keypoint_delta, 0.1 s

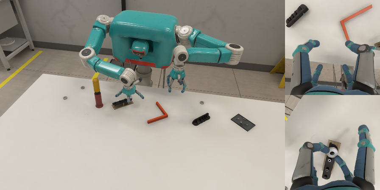R -62 839 980, 3 95 31, -8 31 -95, 22, tips 0 -18 111, 82 0 119, 0 17 111, -84 0 118. L 206 724 942, 0 100 1, -72 0 -70, 86, tips 0 50 123, 50 0 123, 0 -49 123, -50 0 123. Base. Camera 1649, 1 64 77, 100 -2 0

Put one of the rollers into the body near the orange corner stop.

R500504501499504485501495513t500503499i500500499m500496497r497500498 L500500500497500497503500503t500500500i500500500m500500500r499500500
